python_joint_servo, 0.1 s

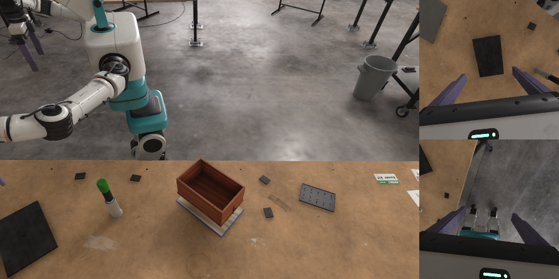R joints 105 15 -66 95 -71 116 -92, 371 -37 1180, -1 0 -100, -1 -100 0, 128. L joints 105 61 -93 57 -89 103 -69, 506 538 1067, 0 0 -100, -91 -40 0, 128. Torso joints 394. Base. Camera -49 1139 1767, -20 -66 -72, -96 27 2
right.servo_j([1.826, 0.261, -1.147, 1.664, -1.244, 2.019, -1.600])
right.gripper.move(0.128)
left.servo_j([1.829, 1.056, -1.620, 0.999, -1.558, 1.789, -1.210])
left.gripper.move(0.128)
torso.move(0.394)
base.move(0.000, 0.000, 0.000)

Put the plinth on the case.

left.servo_j([1.791, 1.070, -1.621, 1.020, -1.554, 1.750, -1.202])
left.gripper.move(0.089)
